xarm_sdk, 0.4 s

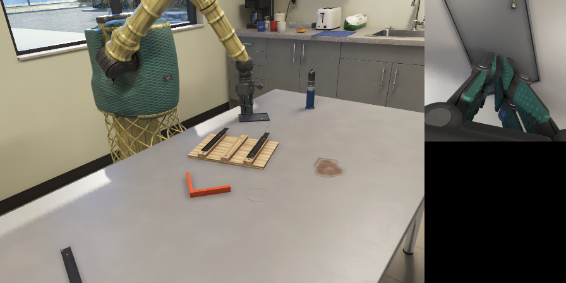R 571 167 796, 4 0 -100, 11 -99 1, 11. Base. Camera 1506 -1123 1374, -61 67 -42, 75 65 -6
arm.set_servo_cartesian([571.0, 166.6, 795.6, 179.7, -2.1, 6.1])
arm.set_gripper_position(81)
base.move(0.0, 0.0, 0.0)

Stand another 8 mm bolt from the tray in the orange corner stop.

arm.set_servo_cartesian([571.4, 167.7, 786.4, 179.7, -2.2, 6.3])
